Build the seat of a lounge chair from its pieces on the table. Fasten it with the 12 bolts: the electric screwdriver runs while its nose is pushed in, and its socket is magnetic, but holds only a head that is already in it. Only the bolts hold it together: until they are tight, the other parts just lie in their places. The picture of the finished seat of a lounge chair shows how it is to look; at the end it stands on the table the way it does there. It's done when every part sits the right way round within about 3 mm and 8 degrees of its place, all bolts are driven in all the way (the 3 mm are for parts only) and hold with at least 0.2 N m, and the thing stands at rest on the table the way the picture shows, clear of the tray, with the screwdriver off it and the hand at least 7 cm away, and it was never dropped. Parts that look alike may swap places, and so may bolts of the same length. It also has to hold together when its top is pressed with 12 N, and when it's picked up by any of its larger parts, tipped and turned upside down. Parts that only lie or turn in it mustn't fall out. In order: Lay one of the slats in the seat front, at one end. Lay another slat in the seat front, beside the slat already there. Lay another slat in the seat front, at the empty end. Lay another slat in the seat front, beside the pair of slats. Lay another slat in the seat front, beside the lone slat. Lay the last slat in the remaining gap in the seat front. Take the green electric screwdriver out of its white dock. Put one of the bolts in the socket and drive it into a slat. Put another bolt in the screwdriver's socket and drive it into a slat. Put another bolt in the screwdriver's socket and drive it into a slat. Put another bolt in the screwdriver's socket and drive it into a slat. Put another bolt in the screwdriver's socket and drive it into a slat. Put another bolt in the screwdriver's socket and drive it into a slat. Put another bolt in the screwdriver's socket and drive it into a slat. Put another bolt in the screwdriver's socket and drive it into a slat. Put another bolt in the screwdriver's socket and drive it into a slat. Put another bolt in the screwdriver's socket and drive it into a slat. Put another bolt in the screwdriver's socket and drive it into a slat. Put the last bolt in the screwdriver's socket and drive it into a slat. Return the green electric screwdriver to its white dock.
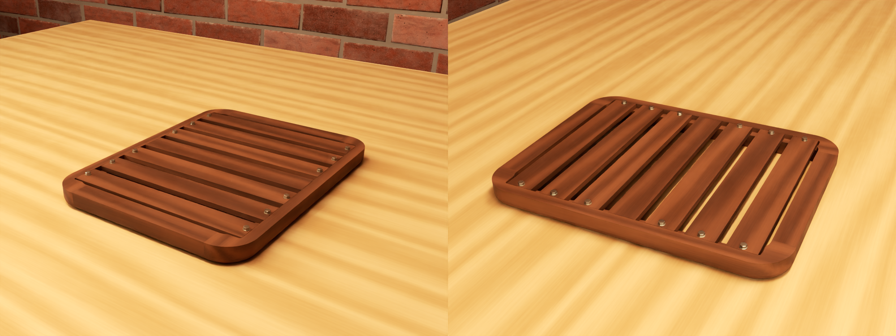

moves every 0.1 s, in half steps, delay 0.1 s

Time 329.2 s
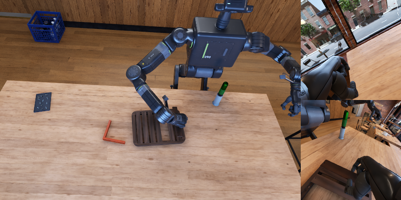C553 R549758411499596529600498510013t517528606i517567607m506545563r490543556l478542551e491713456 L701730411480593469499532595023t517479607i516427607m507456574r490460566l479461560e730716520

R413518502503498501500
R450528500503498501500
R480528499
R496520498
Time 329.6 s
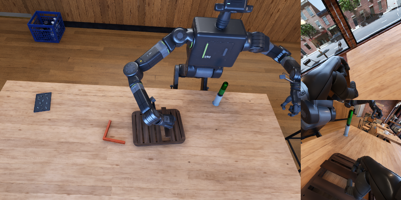C553 R534763412498595531599498511013t517528606i517566607m506545563r490543556l478542551e487712461 L700730411480593469499532595023t517479607i516427607m507456574r490460566l479461560e730716520

R497512499
R496508498
hold
R499502498
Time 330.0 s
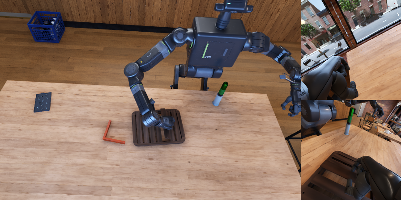C553 R534765411498595531599499511013t517528606i517566607m506545563r490543556l478542551e487713460 L701730411480593469499532595023t517479607i516427607m507456574r490460566l479461560e730716520

hold
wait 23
Rt499506498
hold
hold
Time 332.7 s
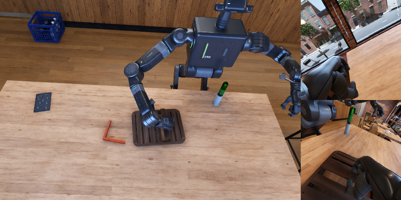C553 R534765411498595531599499511013t516528607i517566607m506545563r490543556l478542551e487713460 L701730411480593469499532595023t517479607i516427607m507456574r490460566l479461560e730716520

Ri501493497
Rt501506497
hold
hold
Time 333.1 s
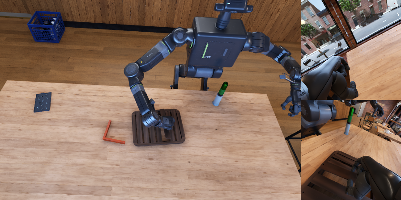C553 R534765411498595531599499511013t516527607i517566607m506545563r490543556l478542551e487713460 L701730411480593469499532595023t517479607i516427607m507456574r490460566l479461560e730716520

hold
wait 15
Rt501506498
hold
hold
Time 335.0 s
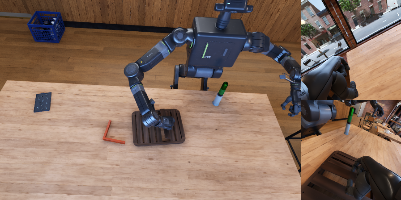C553 R534765411498595531599499511013t517527607i517566607m506545563r490543556l478542551e487713460 L701730411480593469499532595023t517479607i516427607m507456574r490460566l479461560e730716520

hold
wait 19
Ri501494498
hold
hold
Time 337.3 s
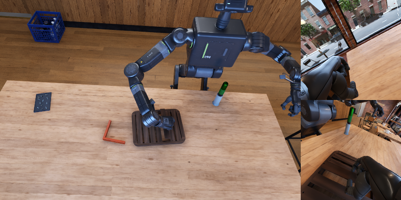C553 R534765411498595531599499511013t517527607i517566607m506545563r490543556l478542551e487713460 L701730411480593469499532595023t517479607i516427607m507456574r490460566l479461560e730716520

hold
hold
R499502498502500499500
R497520499510498501500
R496540498516498502500
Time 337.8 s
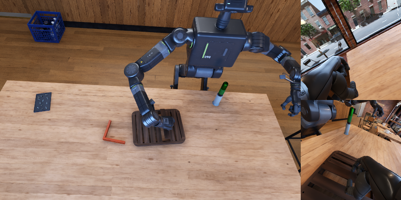C553 R534766411498595531599498511013t517527607i517566608m506545563r490543556l478542551e487713460 L701730411480593469499532595023t517479607i516427607m507456574r490460566l479461560e730716520

R498540497513498501500
R498526497
R499512498
R498508501
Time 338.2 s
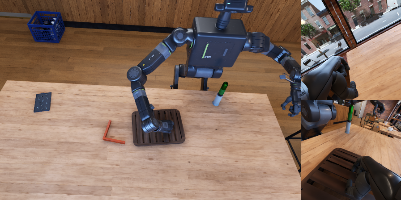C553 R533772411497592538599498512013t517527607i517566608m506545563r490543556l478542551e492716457 L701730411480593469499532595023t517479607i516427607m507456574r490460566l479461560e730716520

hold
Rt500505498i501495498
Rt500502499i500498499
Rt500499500i500501500
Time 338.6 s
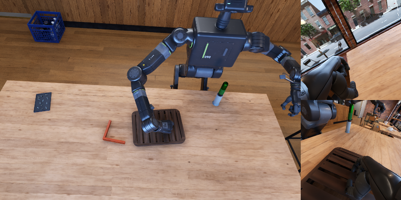C553 R533773411497593538599498512013t517527607i518566608m506545563r490543556l478542551e492716457 L701730411480593469499532595023t517479607i516427607m507456574r490460566l479461560e730716520

R503500501
hold
R503500501
Rm500499502r500499502l501499502
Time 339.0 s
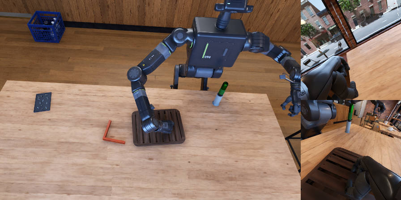C553 R533773411497593538599498512014t517526606i517567608m506545563r490543556l478542551e492716457 L701730411480593469499532595023t517479607i516427607m507456574r490460566l479461560e730716520

R497500499m500499503r500499503
R493500497m500499504r500499503l500499502
R492500498
Rt499497500i499503500r500500501l500500501
R498500501t499493502i499505500
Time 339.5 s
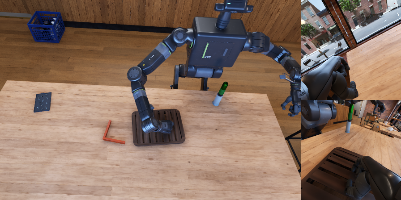C553 R533773411497593538599498512013t517527606i517568608m506544567r490541559l478540554e492716457 L701730411480593469499532595023t517479607i516427607m507456574r490460566l479461560e730716520

R501498502t499492502i499505500
R500494500t499492501m500500501r500500501
R497488499t499492501i499505501e496488498
R494480499t500495500i500501500m500500502r500499502l501499502
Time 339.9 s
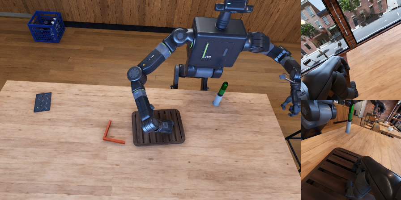C553 R533772411497593538599498512021t516522607i517573608m506544567r490541560l478541554e491715457 L701730411480593469499532595023t517479607i516427607m507456574r490460566l479461560e730716520

R497468499t500501500i500499500m500500504r500499503l501498503
R498450501500502500500m500500505r500499503l500499504
R498436504m500500504l500500502
R499452506500502500500r500500502l500500502
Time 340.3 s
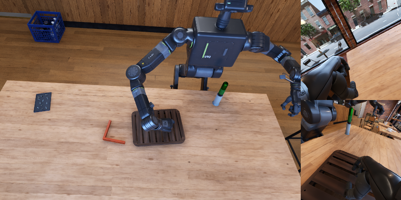C553 R533765411497593538599498511022t516521607i517572608m506543572r490540563l479539558e489712458 L701730411480593469499532595023t517479607i516427607m507456574r490460566l479461560e730716520

R499478503m500500501r500500502
Rm500500501r500500502
hold
hold
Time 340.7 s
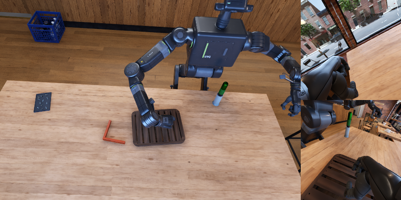C553 R533761412497593538599498511022t516521607i517572608m506543574r490540566l479539559e488711458 L701730411480593469499532595023t517479607i516427607m507456574r490460566l479461560e730716520

Rt501501500
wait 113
Lt501500500
Lt513493503i501498500m499499504r500500501
Lt536476501i503496499m499492514r499500509l499499504
Lt547456491i504495498m498477529r498489524l496494513
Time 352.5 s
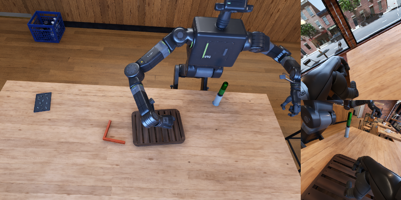C553 R533761412497593538599498511021t517522607i517572608m506543574r490540566l479539559e488711458 L701730411480593469499532595020t526476609i517425607m506456577r490460567l479461560e730716520

Lt536444476i504495498m499468527r497471533l492483525
Lt512449471i503497499m499474517r498468526l492476523
Lt497468480i502498499m501486507r499478513l493478516
Lt495486491m500491504r500490504l495489506
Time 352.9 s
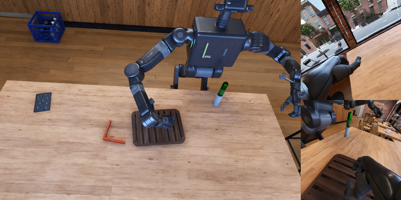C553 R533761412497593538599498511021t517522607i517572608m506543574r490540566l479539559e488711458 L701730411480593469499532595000t570414585i522420605m504424608r487431603l471441587e730716520

Lt496495498i501500500m500494502r500493502l498494502
Lt497498501
Lt498499499
hold
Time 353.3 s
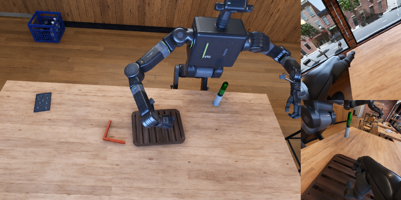C553 R533761412497593538599498511021t517522607i517572608m506543574r490540566l479539559e488711458 L701730411480593469499532595000t565405581i523420605m505417611r487422606l468432591e730716520

L497498499501500502500
L489492490500500512500
L477482479502500525500
L465474468502500539500
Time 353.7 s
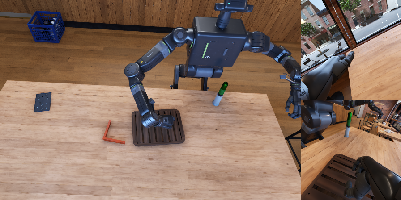C553 R533761412497593538599498511021t517522607i517572608m506543574r490540566l479539559e488711458 L699729410476592469497531595000t564405579i523420605m505416611r487422606l468432591e731715518

L455468460502502551500
L449464459503502555500
L448462460503502555500
L445462464503500555500
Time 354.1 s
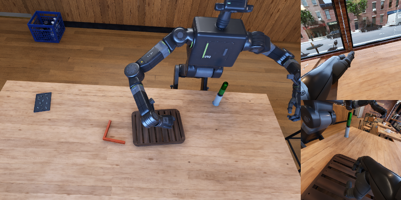C553 R533761412497593538599498511021t517522607i517572608m506543574r490540566l479539559e488711458 L689722402446580472489526596000t564405579i523420605m505416611r487422606l468432591e733715510

L444464465504500557500
L445464467504500557500
L446466466504500557500
L446466466503500555500e484530460
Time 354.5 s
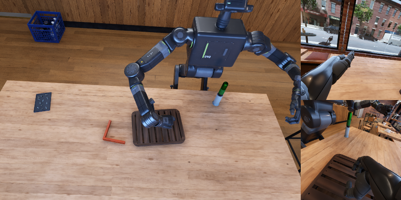C553 R533761412497593538599498511021t517522607i517572608m506543574r490540566l479539559e488711458 L677714396420554474480517597000t564405579i523420605m505416611r487422606l468432591e731719502

L444466462503500555500
L444468458503502555500
L444470455503502555500
L453476461503500548500
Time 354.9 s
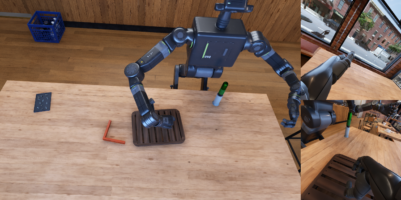C553 R533761412497593538599498511021t517522607i517572608m506543574r490540566l479539559e488711458 L666706388405522476477506597000t564405579i523420605m505416611r487422606l468432591e725728492

L464482474502498537500
L481488489500498519500
L493494497500500507500
hold
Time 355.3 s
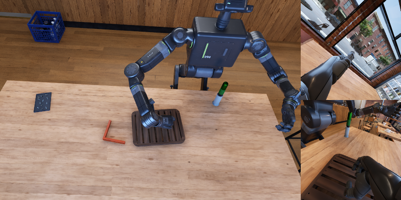C553 R533761412497593538599498511021t517522607i517572608m506543574r490540566l479539559e488711458 L660701383403501476476500597000t564405579i523420605m505416611r487422606l468432591e721733488

hold
hold
hold
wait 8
B495497500
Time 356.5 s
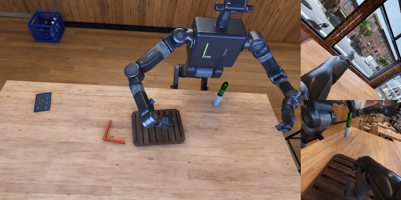C553 R533761412497593538599498511021t517522607i517572608m506543574r490540566l479539559e488711458 L660702383403501476476500597000t564405579i523420605m505416611r487422606l468432591e721733488

B486492500
B475486500
B465481500
B456476499
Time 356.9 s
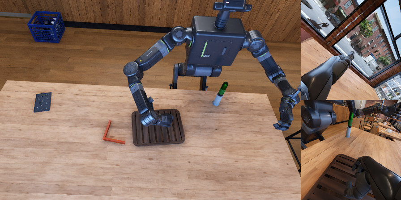C553 R530761416497592538599499511021t517522607i517572608m506543574r490540566l479539559e485711464 L658702388403501477477499597000t564405579i523420605m505416611r487422606l468432591e718733494

B449472499
B445470499
B443469500
B444469500
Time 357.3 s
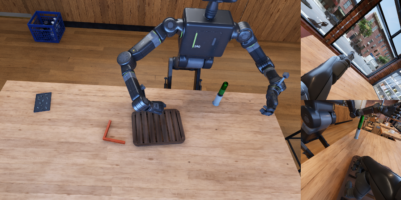C553 R517761442498593538599498511021t517522607i517572608m506543574r490540566l479539559e471711492 L644701413403501477477500597000t564405579i523420605m505416611r487422606l468432591e704733521

B446470499
B450472499
L500498500 B457476500
B465481500
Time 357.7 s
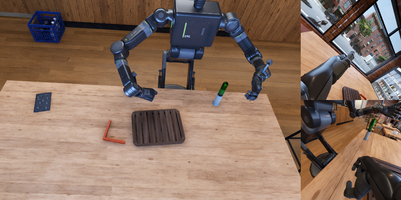C553 R506761463498593538599498510021t517522607i517572608m506543574r490540566l479539559e462711509 L633701434403501477477500597000t564405579i523420605m505416611r487422606l468432591e694733538

B474486500
B485492500
hold
hold
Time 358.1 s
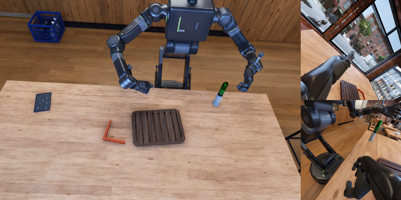C553 R500760475498593537599498510021t517522607i517572608m506543574r490540566l479539559e456711521 L627701446403501477477500597000t564405579i523420605m505416611r487422606l468432591e688733550

hold
hold
hold
hold
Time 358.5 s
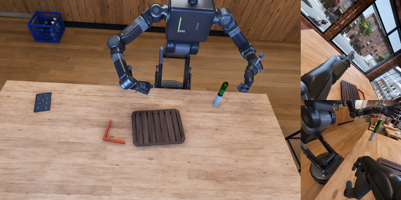C553 R500761474497593538599498511021t517522607i517572608m506543574r490540566l479539559e456711521 L627702445403501477477499597000t564405579i523420605m505416611r487422606l468432591e688733550

hold
hold
hold
hold
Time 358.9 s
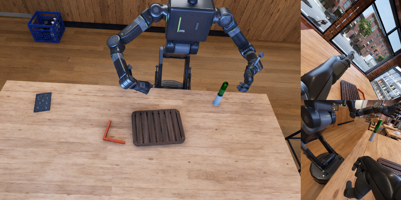C553 R500761474498593538599498510021t517522607i517572608m506543574r490540566l479539559e456711521 L627701445403501477477500597000t564405579i523420605m505416611r487422606l468432591e688733550

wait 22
L501506502
L501526502
L502548503
L502568506
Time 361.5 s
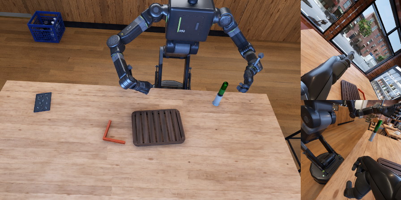C553 R500761474498593538599498510021t517522607i517572608m506543574r490540566l479539559e456711521 L627705445403501477477500597000t564405579i523420605m505416611r487422606l468432591e686735551

L503578508
L500582507
L494578509
L481570522
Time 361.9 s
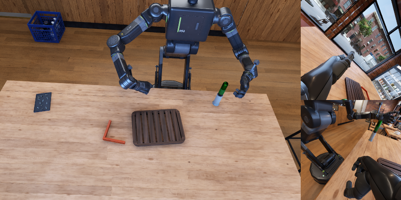C553 R500761474498593538599498510021t517522607i517572608m506543574r490540566l479539559e456711521 L628718446403501477477500597000t564405579i523420605m505416611r487422606l468432591e680741555

L469556537
L459532551
L454512554
L459502546
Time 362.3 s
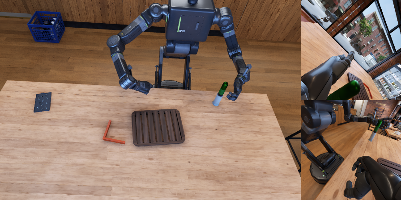C553 R500761474498593538599498511021t517522607i517572608m506543574r490540566l479539559e456711521 L621730454403501477477500597000t564405579i523420605m505416611r487422606l468432591e672747565

L467500534
L477498520
L483498514
L488500510l501500500
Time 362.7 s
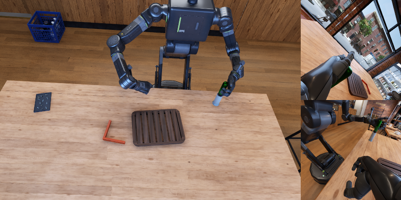C553 R500761474498593538599498510021t517522607i517572608m506543574r490540566l479539559e456711521 L615730460403501477477500597000t564405579i523420605m505416611r487422606l468431591e672746570

L489500509500500500500
hold
hold
hold
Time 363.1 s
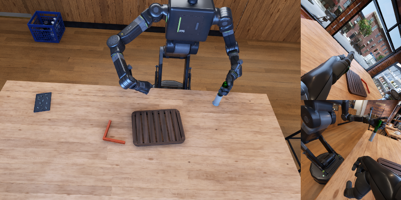C553 R500761474498593538599498511021t517522607i517572608m506543574r490540566l479539559e456711521 L613730461403501477477500597000t564405579i523420605m505416611r487422606l469431591e671746571

Li499512494m500513493r500512493l501510494
Li499513493m500514492r500514492l501511494
Li500512492m500514492r501513492l499499501
Li500510491m500511490r501511490
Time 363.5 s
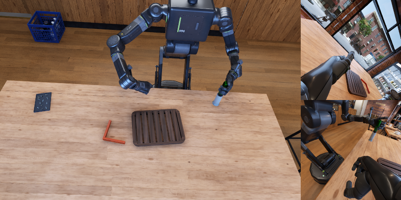C553 R500761474498593538599498510021t517522607i517572608m506543574r490540566l479539559e456711521 L613730461403501477477500597000t564405579i522433598m505431603r487435598l469438588e671747570

Li500509490m500510490r500509490
Li500508490m500508489r500508489
L500498500i500506490m501507489r500506489
Li500506490m501507488r500499501
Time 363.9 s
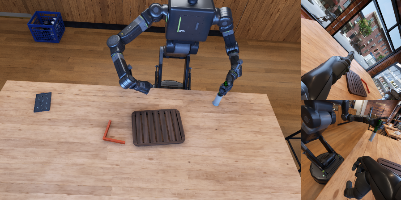C553 R500761474498593538599498510021t517522607i517572608m506543574r490540566l479539559e456711521 L613730461403501477477500597000t564405579i522444585m505443588r488446586l468433590e671747570

Li500499502m500507488
Li500500499m500500499r500500499l501504497
Li500501499m500501499r500501498
Li500501498m500501498r500502498l501504497
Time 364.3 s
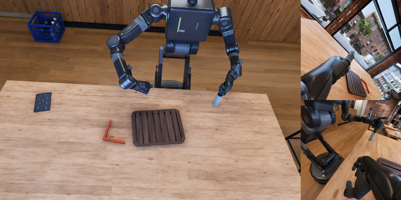C553 R500761474498593538599498510021t517522607i517572608m506543574r490540566l479539559e456711521 L613730461403501477477500597000t564405579i522445584m505446585r488445586l469436588e671747570

Li500501497m500501497r500502497l500504498
L504498502500498500500i500502497m500502496l500504497
Li500502497r500502497l501504497
Li500502497r500502497
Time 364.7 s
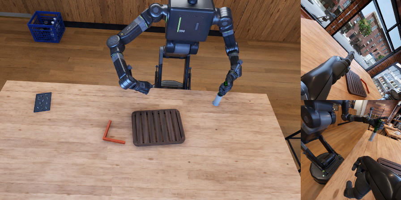C553 R500761474498593538599498510021t517522607i517572608m506543574r490540566l479539559e456711521 L613730461403501477477500597000t564405579i522446583m505448584r488447585l469439586e671747570

Li500502496m500502496
Lr500502497
hold
Li500502496
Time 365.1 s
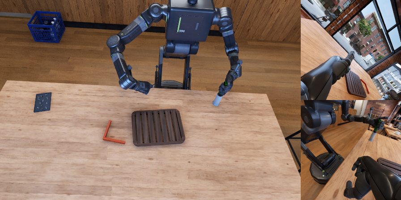C553 R500761474498593538599498510021t517522607i517572608m506543574r490540566l479539559e456711521 L613730461403500477477500597000t565405579i522448582m505449583r488448584l470440585e670747570

Lm500501496r500502497
hold
Lm500501496
Lm500501496r500502497
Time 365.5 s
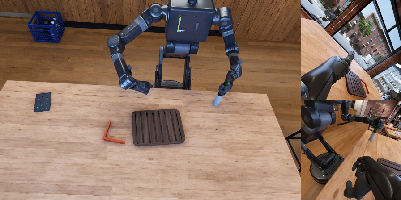C553 R500761474498593538599498510021t517522607i517572608m506543574r490540566l479539559e456711521 L613730461403500477477500597000t565405579i522449582m505450583r488450583l470441585e670747570

hold
L505498504m500501496
L505492504i500501496r500502497
L505482504m500501496
